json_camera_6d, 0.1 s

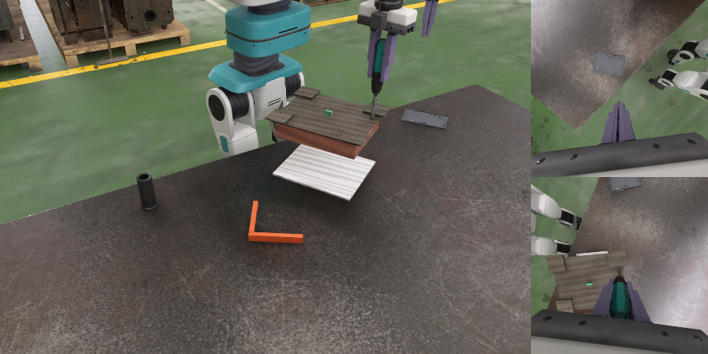R 283 -258 1169, 1 81 59, 72 40 -56, 27. L 540 -488 1573, 1 80 60, -99 -9 13, 2. Base. Camera 802, 0 -81 -59
{"right": {"position": [0.283, -0.258, 1.169], "rotation": [0.691, -0.428, 0.583, 0.723, 0.403, -0.561], "gripper": 0.027}, "left": {"position": [0.540, -0.488, 1.573], "rotation": [-0.156, 0.596, -0.788, -0.988, -0.090, 0.128], "gripper": 0.002}, "base": [0.000, 0.000, 0.000]}

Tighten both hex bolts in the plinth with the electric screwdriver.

{"right": {"position": [0.282, -0.259, 1.170], "rotation": [0.936, -0.209, 0.284, 0.352, 0.556, -0.753], "gripper": 0.017}, "left": {"position": [0.540, -0.488, 1.573], "rotation": [-0.156, 0.596, -0.788, -0.988, -0.090, 0.128], "gripper": 0.000}, "base": [0.000, 0.000, 0.000]}
